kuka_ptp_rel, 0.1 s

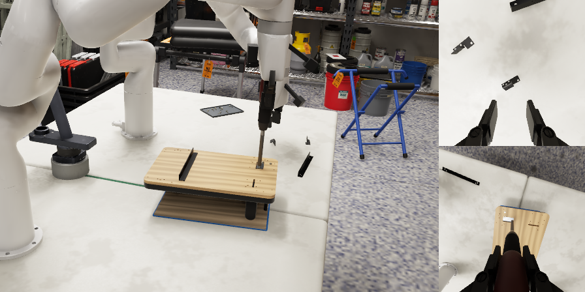R joints 6 28 43 77 -19 82 33, 527 25 287, -1 1 -100, 26 -97 -1, 33. L joints 46 16 -59 132 21 42 -52, 497 424 87, 0 -1 -100, -40 -91 1, 45. Camera 670 -1010 610, -22 89 -40, 96 26 5

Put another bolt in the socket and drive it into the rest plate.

R: GRIP(0.0)
